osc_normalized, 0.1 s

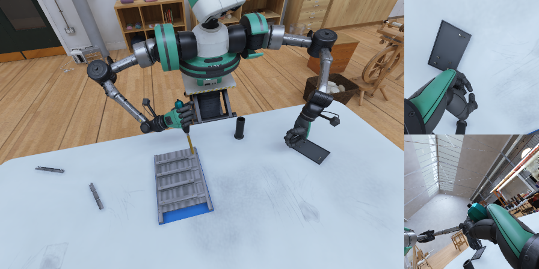R 350 -136 238, -23 97 6, 81 16 57, 0, tips 36 65 102, 20 36 70, 5 34 70, -9 30 67, -21 28 66. L 498 209 72, 7 -83 -55, -2 -55 83, 0, tips 18 -37 106, 19 -57 107, 6 -43 73, -10 -40 66, -21 -39 59. Base. Camera 956 -221 694, -70 12 -71, 21 98 -5

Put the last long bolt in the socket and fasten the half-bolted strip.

[0.040, -0.066, 0.013, -0.007, 0.042, -0.030, 1.00, 0.000, 0.000, 0.000, 0.000, 0.000, 0.000, 0.000, 0.000, 0.000, 0.000, 0.000, 0.000, 0.000, 0.000, 0.000, 0.018, 0.042, -0.006, 0.083, -0.041, -0.069, 1.00, 0.000, 0.000, 0.000, 0.000, 0.000, 0.000, 0.000, -0.003, -0.008, 0.000, 0.000, 0.000, 0.006, 0.000, -0.008, 0.000, 0.000, 0.000]
